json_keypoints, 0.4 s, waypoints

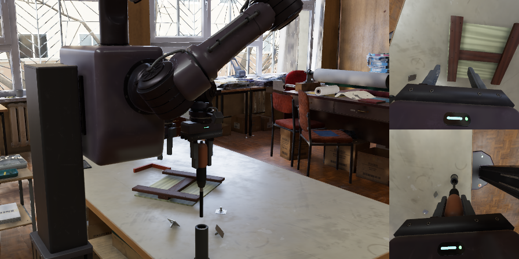R 285 -39 304, 0 0 -100, -100 -1 0, 35. L 439 460 190, -1 2 -100, 85 53 0, 68. Base. Camera -362 -1010 651, 53 82 -21, 84 -54 0
{"right": {"points": [284.5, -39.2, 424.0, 312.2, -38.7, 304.1, 257.7, -39.2, 303.9]}, "left": {"points": [439.6, 457.6, 309.8, 475.8, 482.7, 189.9, 401.4, 436.6, 189.7]}, "base": [0.0, 0.0, 0.000]}

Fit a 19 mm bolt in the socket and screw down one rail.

{"right": {"points": [284.5, -41.1, 424.6, 294.6, -41.5, 304.6, 274.6, -41.5, 304.6]}, "left": {"points": [439.4, 455.3, 310.9, 475.6, 480.5, 191.1, 401.2, 434.4, 190.9]}, "base": [0.9, 16.5, 0.004]}
